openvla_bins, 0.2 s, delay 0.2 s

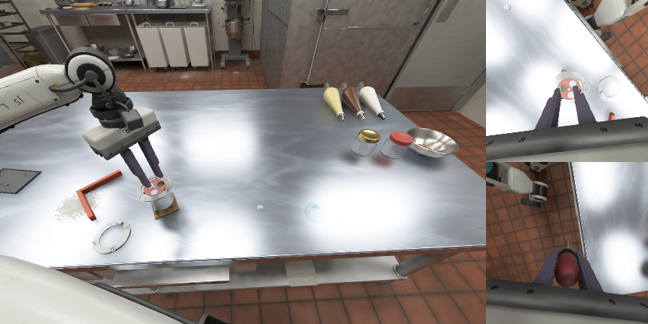R 447 92 238, -1 71 71, 29 -68 68, 36. L -236 40 479, 5 74 67, -53 59 -61, 27. Base. Head 18 45. Camera 497, 0 -71 -71

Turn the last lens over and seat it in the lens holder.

128 128 128 128 128 128 51 165 128 126 104 152 113 54 128 128 128 128 128
